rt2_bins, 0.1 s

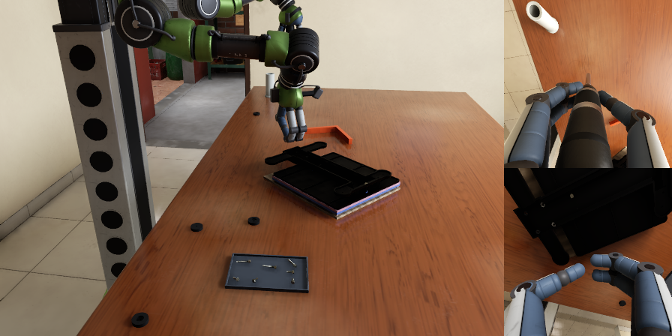R 385 -178 126, 2 -5 -100, 33 -94 5, 7, tips 0 -13 129, 12 12 130, -12 12 130. L 439 495 242, 3 7 -100, 92 -40 0, 20, tips 0 20 144, 12 -16 146, -12 -17 146. Base. Camera 303 -1160 511, -1 91 -42, 100 1 -2

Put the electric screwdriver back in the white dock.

0 128 128 128 128 128 128 240 128 128 128 128 128 128 128 128 128 121 145 131 127 129 140 246 128 128 128 128 128 128 128 128 128 128 128 128
